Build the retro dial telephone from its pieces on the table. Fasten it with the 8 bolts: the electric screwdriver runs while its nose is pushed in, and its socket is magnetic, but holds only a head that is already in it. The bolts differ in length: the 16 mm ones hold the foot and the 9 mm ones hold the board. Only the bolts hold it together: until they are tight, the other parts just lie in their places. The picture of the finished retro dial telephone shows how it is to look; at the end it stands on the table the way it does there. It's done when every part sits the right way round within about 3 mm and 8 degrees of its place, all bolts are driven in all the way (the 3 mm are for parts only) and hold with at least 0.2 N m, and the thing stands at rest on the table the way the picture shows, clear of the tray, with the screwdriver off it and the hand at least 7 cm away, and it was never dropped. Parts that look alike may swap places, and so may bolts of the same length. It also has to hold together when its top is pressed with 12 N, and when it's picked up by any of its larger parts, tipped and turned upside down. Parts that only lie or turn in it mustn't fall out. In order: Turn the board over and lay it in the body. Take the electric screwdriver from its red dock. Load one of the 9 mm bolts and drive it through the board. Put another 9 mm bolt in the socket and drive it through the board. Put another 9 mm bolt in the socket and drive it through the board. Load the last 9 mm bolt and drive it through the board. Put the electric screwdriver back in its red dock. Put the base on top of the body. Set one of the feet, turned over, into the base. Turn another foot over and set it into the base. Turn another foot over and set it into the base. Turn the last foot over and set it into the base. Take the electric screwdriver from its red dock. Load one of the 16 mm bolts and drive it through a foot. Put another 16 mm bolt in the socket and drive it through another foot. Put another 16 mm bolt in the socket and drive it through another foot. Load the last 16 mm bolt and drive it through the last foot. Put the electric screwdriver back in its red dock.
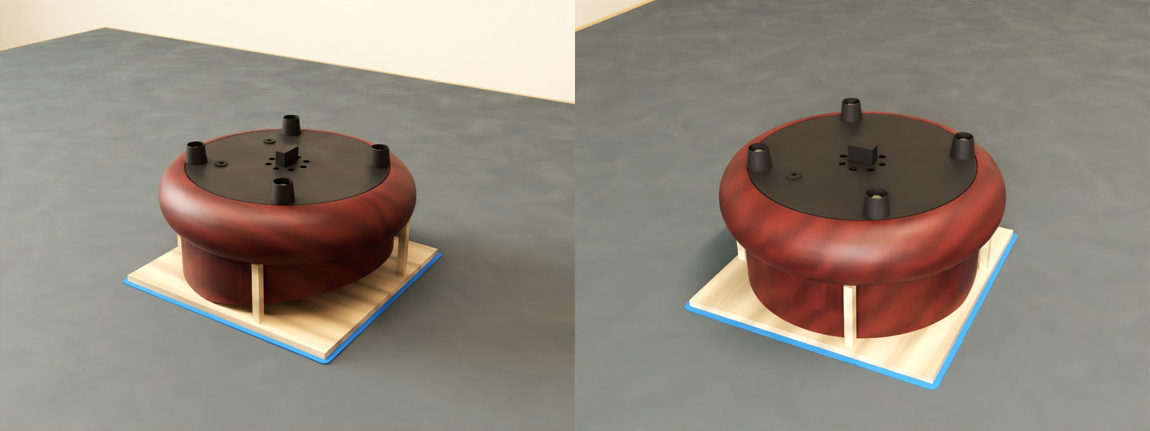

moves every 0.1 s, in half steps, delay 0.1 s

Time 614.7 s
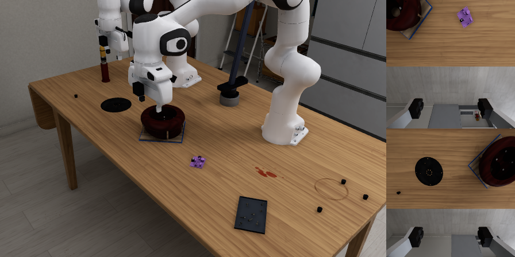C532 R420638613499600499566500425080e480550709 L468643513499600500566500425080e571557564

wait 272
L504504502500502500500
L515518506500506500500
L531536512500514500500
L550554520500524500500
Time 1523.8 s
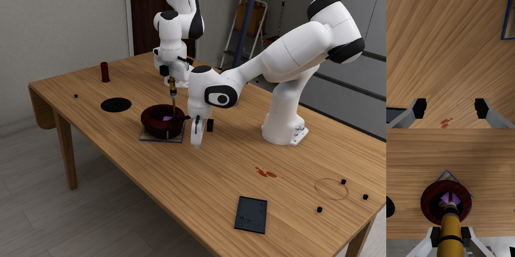C532 R484660591504600501566498425030e483552695 L511689529500600499514501599070e611577520

hold
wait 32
R502496499
hold
hold
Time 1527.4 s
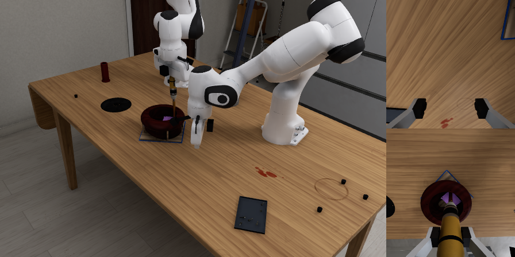C532 R484660591504600501566498425030e483552695 L511689529500600499514501599070e611577520

R500496500
hold
hold
hold
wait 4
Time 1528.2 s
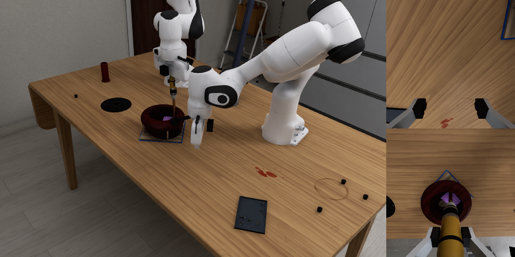C532 R484660591504600501566498425030e483552695 L511689529500600499514501599070e611577520

hold
hold
hold
hold
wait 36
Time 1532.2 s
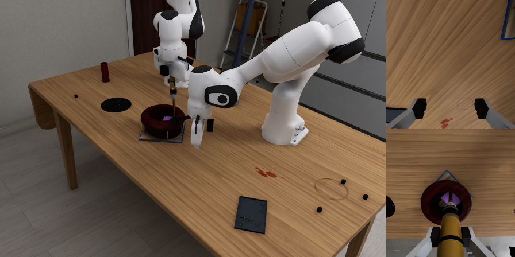C532 R484660591504600501566498425030e483552695 L511689529500600499514501599070e611577520

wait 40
R500496500
hold
hold
hold
hold
hold
R502496499
hold
hold
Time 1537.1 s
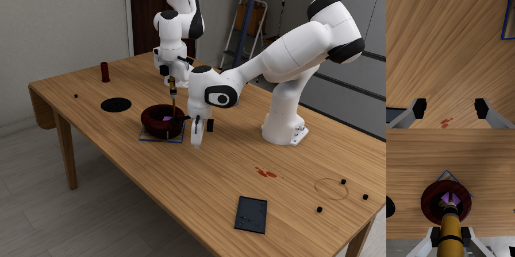C532 R484660591504600501566498425030e483552695 L511689529500600499514501599070e611577520

hold
hold
hold
hold
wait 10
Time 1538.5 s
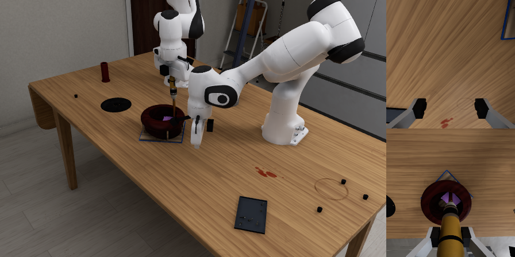C532 R484660591504600501566498425030e483552695 L511689529500600499514501599070e611577520

hold
hold
hold
hold
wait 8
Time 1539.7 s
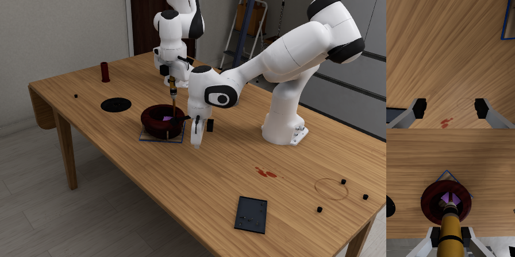C532 R484659591504600501566498425030e483552695 L511689529500600499514501599070e611577520

R500498500
hold
R500498500
R500496500
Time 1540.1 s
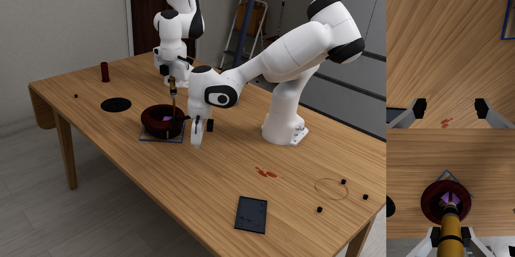C532 R484659591504600501566498425030e483552696 L511689529500600499514501599070e611577520

hold
hold
hold
hold
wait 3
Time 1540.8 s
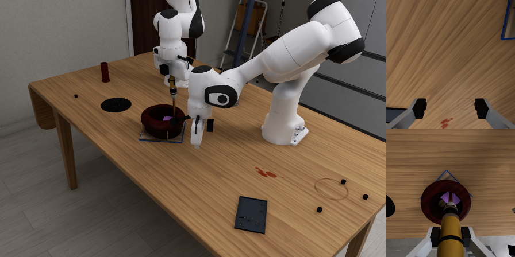C532 R484659591504600500566497425030e483552696 L511689529500600499514501599070e611577520

hold
hold
hold
hold
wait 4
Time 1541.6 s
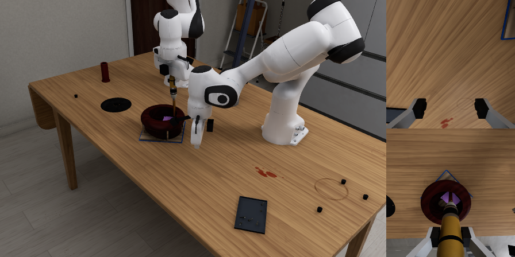C532 R484659591504600500566497425030e483552696 L511689529500600499514501599070e611577520

hold
hold
hold
hold
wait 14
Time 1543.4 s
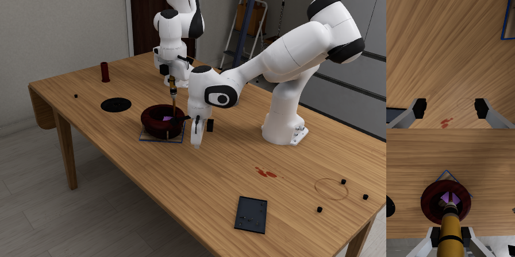C532 R484659591504600500566497425030e483552696 L511689529500600499514501599070e611577520

hold
hold
R500496500
hold
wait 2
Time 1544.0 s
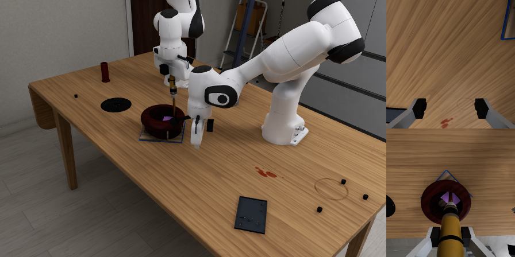C532 R484659591504600500566497425030e483552696 L511689529500600499514501599070e611577520

R500498500
hold
hold
R500496500
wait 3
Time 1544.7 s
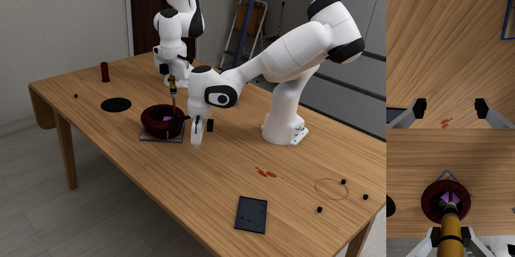C532 R484658591504600500566497425030e483552696 L511689529500600499514501599070e611577520

hold
R500498500
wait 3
R502498499
hold
hold
R500498500
hold
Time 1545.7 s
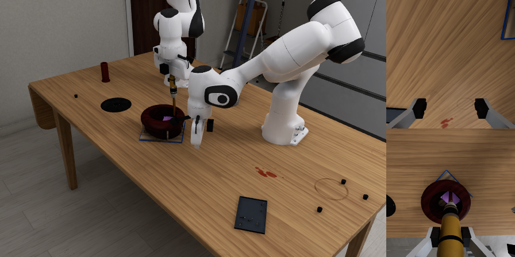C532 R484658591504600500566497425030e483552696 L511689529500600499514501599070e611577520

hold
hold
R500496500
hold
R500496500
